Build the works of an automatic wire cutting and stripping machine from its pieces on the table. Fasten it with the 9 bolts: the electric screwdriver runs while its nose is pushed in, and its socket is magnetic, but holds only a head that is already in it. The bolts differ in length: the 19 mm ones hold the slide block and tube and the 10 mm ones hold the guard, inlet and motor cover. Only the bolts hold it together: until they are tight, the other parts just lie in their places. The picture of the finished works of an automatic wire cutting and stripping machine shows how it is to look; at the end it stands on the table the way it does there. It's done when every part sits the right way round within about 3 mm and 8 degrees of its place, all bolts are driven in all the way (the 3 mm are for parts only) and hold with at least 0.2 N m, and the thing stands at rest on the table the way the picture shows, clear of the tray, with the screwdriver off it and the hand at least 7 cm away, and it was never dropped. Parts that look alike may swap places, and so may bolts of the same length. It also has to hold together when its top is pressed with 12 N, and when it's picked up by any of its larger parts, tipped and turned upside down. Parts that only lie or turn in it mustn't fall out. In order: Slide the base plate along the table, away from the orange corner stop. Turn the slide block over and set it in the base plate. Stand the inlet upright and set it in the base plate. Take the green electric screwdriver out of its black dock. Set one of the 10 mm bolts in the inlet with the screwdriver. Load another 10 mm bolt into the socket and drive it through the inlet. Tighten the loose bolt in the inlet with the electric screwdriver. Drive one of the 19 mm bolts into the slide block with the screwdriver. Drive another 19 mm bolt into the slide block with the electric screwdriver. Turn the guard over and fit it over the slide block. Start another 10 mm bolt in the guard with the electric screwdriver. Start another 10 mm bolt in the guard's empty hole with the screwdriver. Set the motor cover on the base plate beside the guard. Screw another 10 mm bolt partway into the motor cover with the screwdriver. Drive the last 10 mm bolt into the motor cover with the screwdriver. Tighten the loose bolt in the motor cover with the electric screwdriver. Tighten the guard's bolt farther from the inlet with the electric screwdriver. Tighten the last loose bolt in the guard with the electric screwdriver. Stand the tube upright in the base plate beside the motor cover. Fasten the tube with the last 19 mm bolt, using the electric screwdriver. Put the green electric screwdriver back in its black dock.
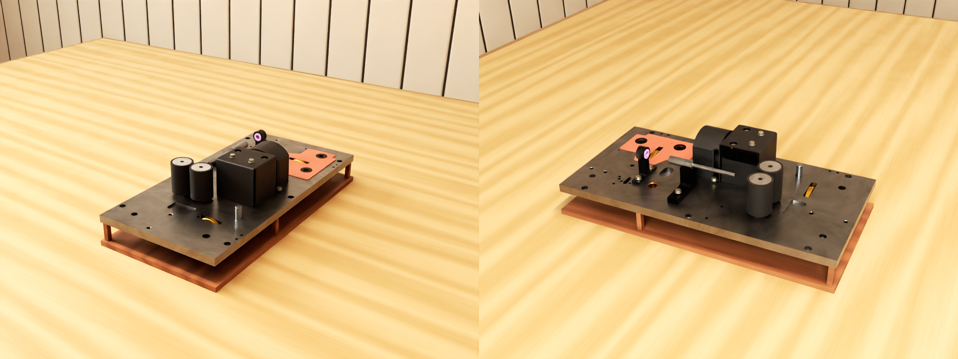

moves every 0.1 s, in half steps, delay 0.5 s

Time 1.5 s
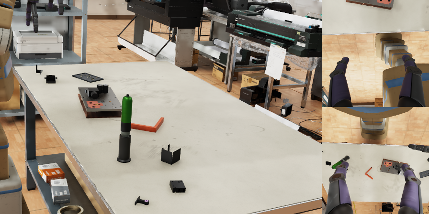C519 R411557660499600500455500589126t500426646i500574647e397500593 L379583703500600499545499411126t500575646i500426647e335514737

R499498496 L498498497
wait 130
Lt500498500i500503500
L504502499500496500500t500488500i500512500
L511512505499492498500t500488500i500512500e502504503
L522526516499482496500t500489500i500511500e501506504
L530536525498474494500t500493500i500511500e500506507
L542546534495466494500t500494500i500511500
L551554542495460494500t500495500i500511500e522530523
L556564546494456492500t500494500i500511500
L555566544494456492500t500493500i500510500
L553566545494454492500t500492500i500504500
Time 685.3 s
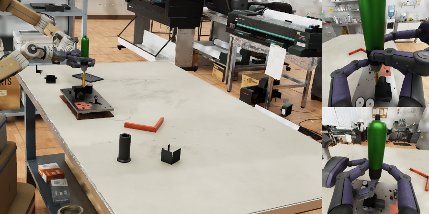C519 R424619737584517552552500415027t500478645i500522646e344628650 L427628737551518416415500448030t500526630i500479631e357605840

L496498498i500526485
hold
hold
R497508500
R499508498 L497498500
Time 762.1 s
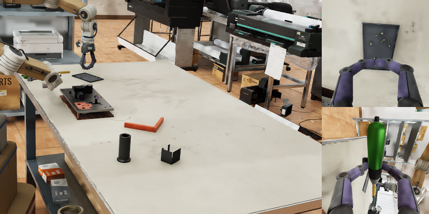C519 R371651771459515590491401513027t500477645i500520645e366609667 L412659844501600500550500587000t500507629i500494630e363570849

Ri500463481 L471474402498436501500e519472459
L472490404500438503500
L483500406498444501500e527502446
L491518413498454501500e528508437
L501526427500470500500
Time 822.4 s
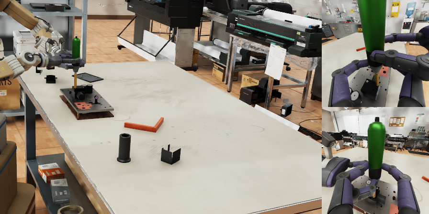C519 R416619733569507572573499431027t500478645i500521646e337624635 L419629733571518432431500428025t500522629i500481630e354611835

R497508500
L498498501
R498508501 L498500501
Le504494499
R498506501
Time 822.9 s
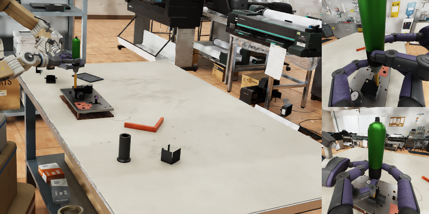C519 R416620733569507572573499431027t500478645i500521646e337624635 L419629732571518432431500428025t500522629i500480630e354611835

L496498501
hold
hold
R500506500 L498498501
R498508501
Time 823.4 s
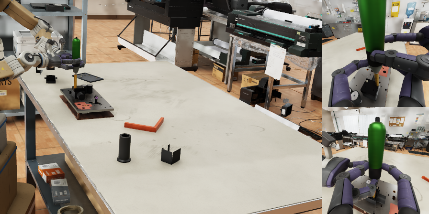C519 R416620733569507572573499431027t500478645i500521646e337624635 L419629732571518432431501428025t500522629i500480630e354611835

L498498501
R497508500
L496500501
R497508500
hold
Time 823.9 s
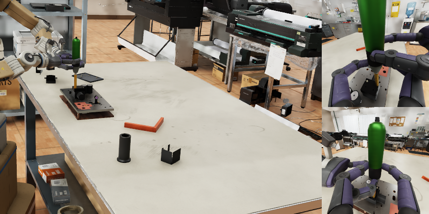C519 R416620733569507572573499431027t500478645i500521646e337624635 L419630733571518432431500428025t500522629i500480630e354611835

L497500500
hold
R497506500
L497498502
hold
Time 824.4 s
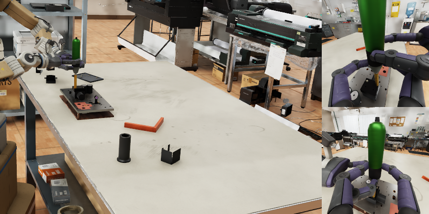C519 R416620733569507572573499431027t500478645i500521646e337624635 L419630732571518432431500428025t500522629i500480630e354611835

hold
R499506498498500501500t500527489i500459477 Lt500483490
Li500525486
Rt500527488
Ri500460477
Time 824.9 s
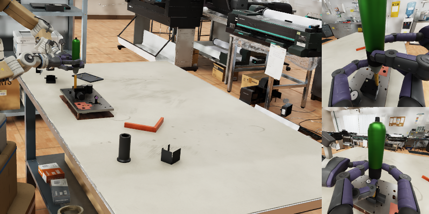C519 R416621733569507572573499431027t500478645i500521646e337624635 L419630732571518432431501428025t500522629i500480630e354611835

hold
hold
hold
hold
R498504501
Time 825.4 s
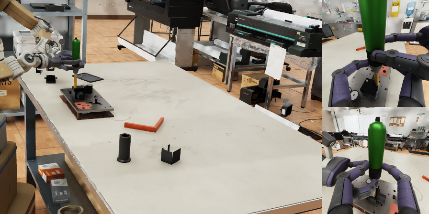C519 R416621732568507573573499432027t500478645i500522646e337624634 L419630732571518432431500428025t500522630i500481629e354611835

L498496501
R498502501 L498494501
R497500500 L497492502
R497498500 L497490502
Lt500483490
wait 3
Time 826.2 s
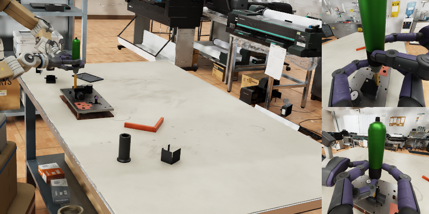C519 R416620733568507573573499431027t500478645i500522646e337624635 L419630732571518432431501428025t500522630i500481630e354611835

hold
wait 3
Rt500520492i500470486 Li500525486
Rt500506498i500491497
Rt500499500i500501500
Rt500497500i500503500
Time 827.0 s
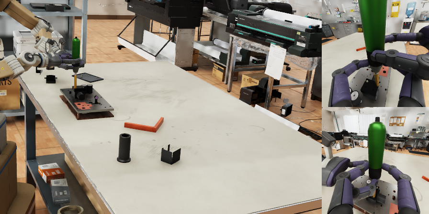C519 R416620733568507573573499431028t500477645i500522646e337624634 L419629733571518432431501428025t500522630i500481630e354611835

Rt500495500i500506500
Rt500494500i500506500
hold
Rt500498500i500502500
hold
R498498501
hold
R498496501497500502500
R497496502495500504500
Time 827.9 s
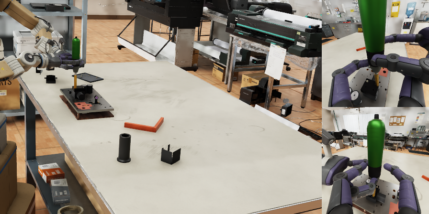C519 R416621732568508572573499431042t500470646i500529647e337624634 L419629733571518432431500428025t500522630i500481630e354611835

R500494503493500508500
R500494503488500511500
R500492503487500512500
R498494501488500511500
R500494500491500509500 Li500524487
R498494501494500505500
R498496501
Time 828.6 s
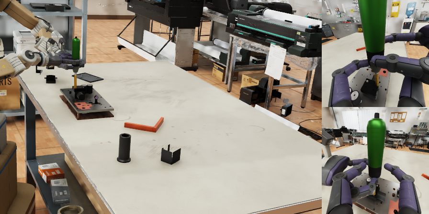C519 R416620733568514572573500431043t500470646i500529647e339623634 L419629733571518432431500428025t500522630i500481630e354611835

hold
hold
hold
hold
hold
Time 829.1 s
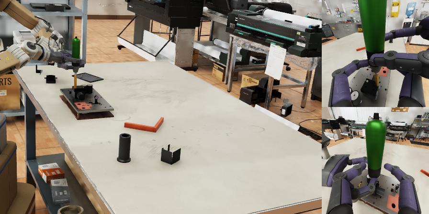C519 R416620733567524570573499431043t500470646i500529647e344618634 L419629733571518432431500428025t500522630i500481630e354611835

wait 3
Rt500501500i500498500
Rt500504500i500495500
hold
Rt500504500i500495500
Rt500504500i500495500 Lt500483489
Rt500499500i500495500
Ri500495500
Rt500507498i500490497
Rt500519494i500476489 Lt500484490
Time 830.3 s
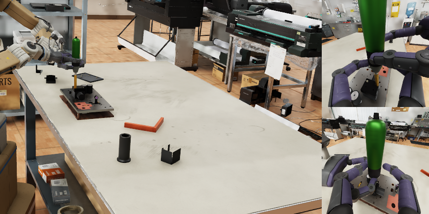C519 R416620733567525570573499431035t500473646i500525647e345618634 L419629733571518432431500428025t500522630i500481630e354611835

Rt500529489i500463480
Rt500529488i500462478
Rt500529487i500461478 Li500525486
hold
hold
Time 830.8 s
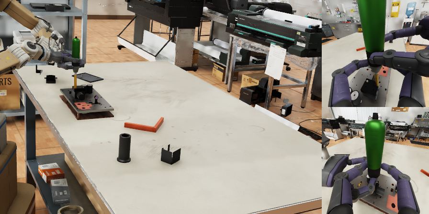C519 R416620733567525570573499431030t500474646i500520646e345618634 L419629733571518432431500428025t500522629i500480630e354611835

Rt500528488
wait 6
R496498501 L498498501
R496502501 L497500502
R496504501 L497502502
R497506500 L498504501
R498506501 L498504501
hold
Ri500460477 Lt500483490i500524487
L498500501
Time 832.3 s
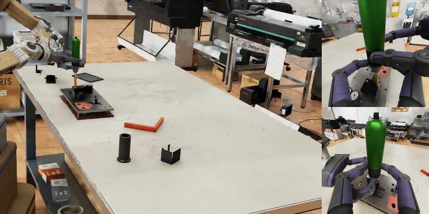C519 R416620733567524570573499431027t500476645i500520646e345618634 L418629733571518432431501428025t500522629i500481630e354611835

hold
hold
hold
hold
hold
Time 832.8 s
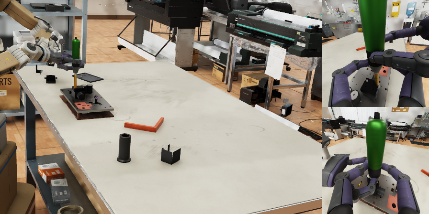C519 R416621733567524570573499431027t500477645i500520646e344619634 L419630733571518432431500428025t500522629i500481630e354611835

Lt500485492i500522489
Lt500493497i500511496
R497500502 L497498502t500501500i500501500
R497496502 L495496504t500502500i500498500
R498492501 L492494503t500504500i500496500
R497486500 L487492509t500510501i500488500
R496482501 L479490518t500510501i500487500
R496476501 L468490528t500505501i500491500
R496472501 L459492535t500500499i500497500
R497478500 L457496539i500501500e477496539
R498484501 L460500537
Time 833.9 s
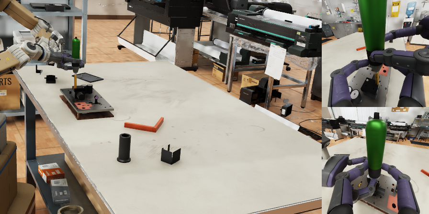C519 R416620733567524570573499431027t500477645i500520646e345619634 L418630733571518432431501428030t500525630i500478630e354611836

L470500530
R498494501 L477498519
L487496509
hold
hold
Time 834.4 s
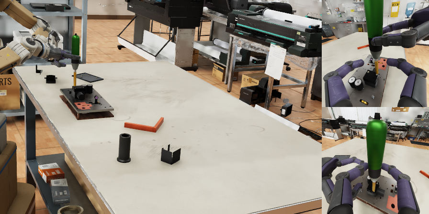C519 R416616733567525570573499431027t500477645i500520646e346617633 L410629740571518432431501428048t500533630i500467631e349611844

hold
hold
hold
hold
hold
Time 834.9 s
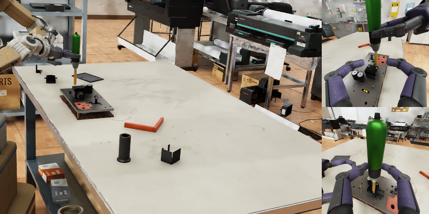C519 R416616733567525570573499431027t500477645i500520646e347616634 L406629745571518432431501428047t500532630i500468631e345611848

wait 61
Rt500527489
hold
hold
hold
hold
Rt500527488
hold
hold
hold
hold
hold
hold
Lt500504505i500496505
Lt500512512i500484513
Lt500526516i500468516
Lt500533512i500465511
Li500478504
Lt500516500i500487500
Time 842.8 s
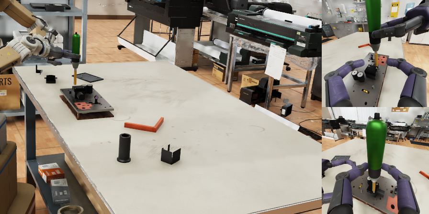C519 R416616733567525570573499431027t500477645i500520646e347616634 L406629745571518432431501428047t500532630i500468631e345611848

Lt500508498
Lt500505499
hold
hold
hold
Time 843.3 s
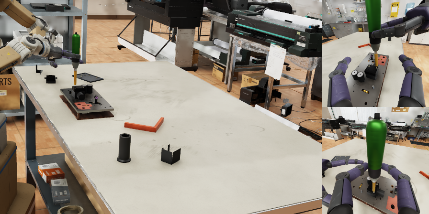C519 R416616733567525570573499431027t500477645i500520646e347616634 L406629745571518432431501428122t500568647i500430647e345611848

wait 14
R497494500 L498498501502500499500t500494500i500506500
R497486500 L500498503509502496500t500488500i500512500
R497472500 L501496509520504493500
R498452501 L504494519533508488500t500491499i500510499
R498438501 L507492530549512482500t500493499i500510499
R498440501e540458498 L512492543562516477500t500494500i500511500e532416534
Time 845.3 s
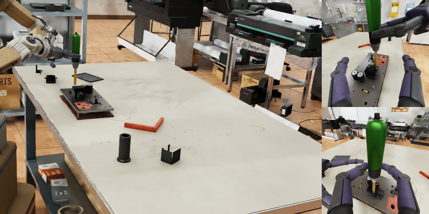C519 R416616733567525570573499431027t500477645i500520646e347616634 L406629745571518432431501428126t500575646i500426647e345611848

R498452501 L516492555573522474500t500494500i500512500
R497472500 L520496567577526476500t500494500i500512500
L520500575575530477500t500493500i500511500
L524504584576536479500t500492500i500505500
L528510589576540482500t500492500i500504500
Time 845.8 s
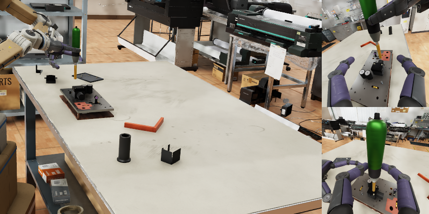C519 R416608733567525570573499431027t500477645i500520646e351612633 L407628748570527434428523434102t500560646i500442647e348604852

L527512592573542484500t500492500
L525514588569544486500t500501500i500507499e502440506
L526518590568548488500t500492500i500521497
L529522590566552489500t500480497i500533492
L528528589564554493500t500497500i500494501
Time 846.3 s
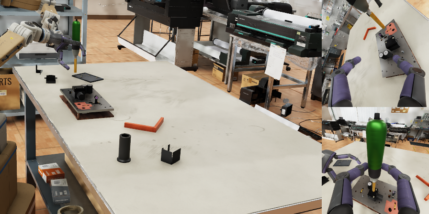C519 R416602733567525570573499431027t500477645i500520646e355607633 L412629766564552444429568483076t500550646i500457647e352581860

L525530586561558495500
L523536582558560498500e526472471
L523544582557564500500
L521552573556566501500
L518556561551566505500
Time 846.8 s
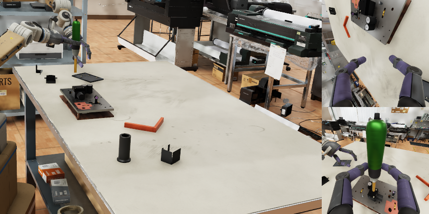C519 R416602733567525570573499431027t500477645i500520646e355607633 L419635790552575459447566553045t500537646i500476644e351568863

L513552545545562507500
L508546531536554506500
L504536519528538504500
L501524512518524504500
L498510504508512501500
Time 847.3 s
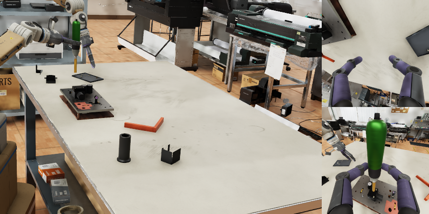C519 R416602733567525570573499431027t500477645i500520646e355607633 L425647812535591477491527596065t500541646i500460647e357562856

hold
L497498500
hold
hold
hold
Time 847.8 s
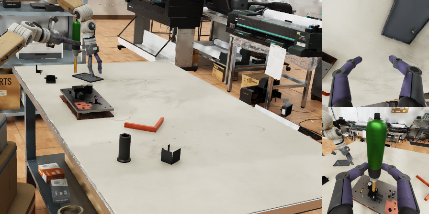C519 R416602733567525570573499431027t500477645i500520646e355607633 L428658821523597492532500595065t500541646i500459647e365564844

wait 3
B500498501
B501494501
B503490502
B504486503
B504481505
B505476506
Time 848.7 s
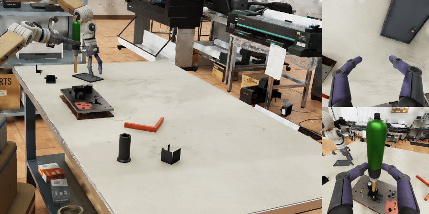C519 R416602733567525570573499431027t500477645i500520646e355607633 L428659821523597492533499594065t500541646i500459647e366564844

B506473506
B507469507
B509464508
B510461509
B510457510
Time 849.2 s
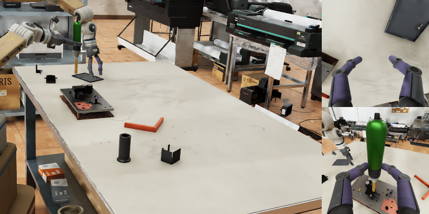C519 R418602729566525571573499432027t500477645i500520646e357607628 L429659817523597492532500595065t500541646i500459647e366564839

B511453511
B512449512
B513447513
B514443514
B514441514
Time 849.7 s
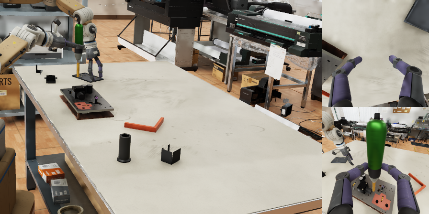C519 R423602715564525573575499434027t500477645i500520646e365607613 L431659804524597493530499595065t500541646i500459647e368564824

B515436514
B516434515
B516433516
B516431516
B517428516
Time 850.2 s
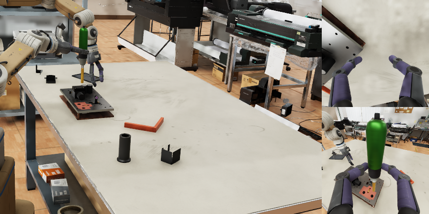C519 R431602695561525575578499437027t500477645i500520646e378607590 L436659783524597494526499597065t500541646i500459647e372564801

B518427517
B519425518
B518425518
B519423518
B519422518
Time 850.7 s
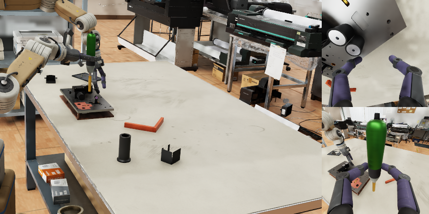C519 R443602669557525579581499442027t500477645i500520646e396607561 L442659757524597496520499598065t500541646i500459647e378564771

B519423518
B519422518
B519422518
B519422518
B519424518
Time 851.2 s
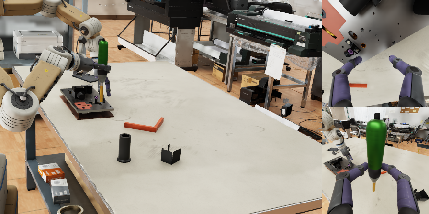C519 R458602640552525582585499447027t500477645i500520646e418607529 L452659728524597497514499599065t500541646i500459647e387564738

B518425518
B518424518
B518427517
B518428517
B517430516
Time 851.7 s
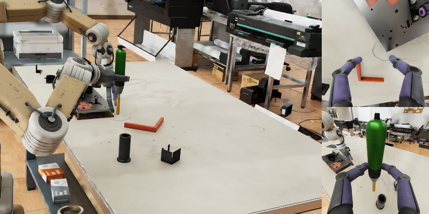C519 R476602611546525585588499453027t500477645i500520646e443607498 L465659699524597499508499600065t500541646i500459647e399564704

B516431516
B516435515
B515437515
B515439514
B514443514
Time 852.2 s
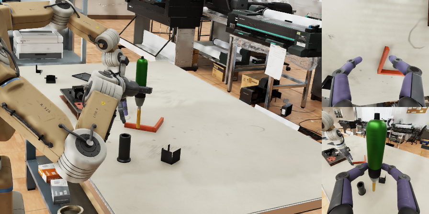C519 R495602585541525588591499458027t500477645i500520646e469607470 L478659672524597500501499600065t500541646i500459647e412564673

B513446513
B512448512
B511451511
B510456510
B510458510
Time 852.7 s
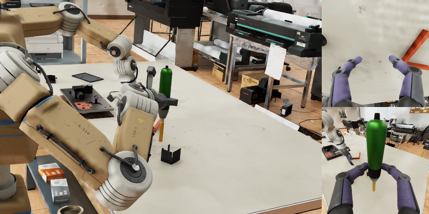C519 R513602562536525590593499463027t500477645i500520646e494607446 L491659648524597502496499600065t500541646i500459647e425564646

B509464509
B508467508
B507471507
B506475506
B505479505
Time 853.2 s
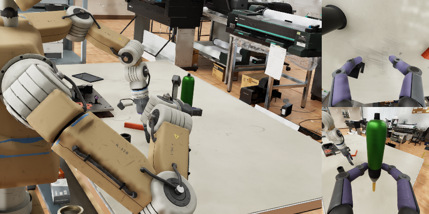C519 R528602546532525592595499467027t500477645i500520646e513607429 L502659631524597503491499600065t500541646i500459647e436564626

B503484503
B502489502
B502493502
hold
R498496501
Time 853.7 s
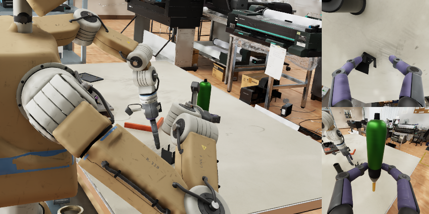C519 R538602536529525592595499470027t500477645i500520646e526607419 L510659620524597503489499599065t500541646i500459647e444564613

hold
hold
hold
hold
hold
